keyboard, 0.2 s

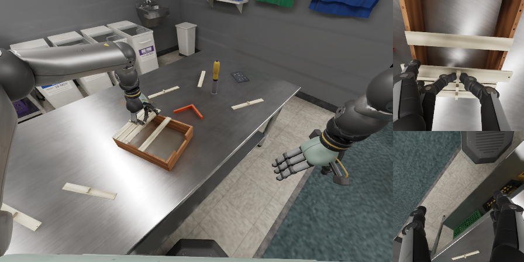R 332 448 228, 0 100 0, -100 0 2, 126, tips 0 -75 145, 23 74 147, 0 74 147, -23 74 147. L -253 514 516, 0 100 -1, -45 -1 -89, 2, tips 0 10 145, 23 -79 145, 0 -9 146, -23 -78 145. Base. Camera 641, 0 75 66, 100 0 0

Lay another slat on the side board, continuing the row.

L> d1 f1 w1 x2
